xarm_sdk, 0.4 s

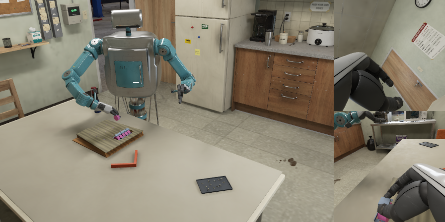R 428 -17 122, -62 34 -70, 47 88 1, 4, tips 16 34 124, 16 61 125, 7 45 63. L 488 399 261, 88 0 -47, -47 0 -88, 14, tips 15 -26 124, 15 -68 125, 6 -44 74. Base. Camera 1976 584 899, -89 -16 -43, -16 99 -3
right.set_servo_cartesian([428.5, -16.8, 121.8, 179.4, -45.2, 152.2])
right.set_gripper_position(35)
right.move_thumb(16.0, 33.7, 123.9)
right.move_index(15.6, 60.6, 125.2)
right.move_middle(6.9, 44.8, 63.0)
left.set_servo_cartesian([487.8, 398.9, 261.5, -118.1, 0.1, -90.1])
left.set_gripper_position(127)
left.move_thumb(15.0, -26.2, 124.3)
left.move_index(15.2, -67.6, 124.9)
left.move_middle(6.5, -43.5, 74.0)
base.move(0.0, 0.0, 0.0)

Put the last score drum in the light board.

right.set_servo_cartesian([428.9, -16.0, 121.7, 179.6, -45.2, 152.1])
right.set_gripper_position(0)
right.move_thumb(17.4, 45.5, 120.1)
right.move_index(17.5, 48.7, 121.2)
right.move_middle(6.9, 44.8, 62.8)
left.set_servo_cartesian([488.2, 399.8, 260.8, -118.1, 0.1, -90.2])
left.set_gripper_position(126)
left.move_thumb(15.2, -26.7, 124.3)
left.move_index(15.1, -67.6, 124.9)
left.move_middle(6.5, -43.6, 74.1)
base.move(49.5, 83.7, -0.1)
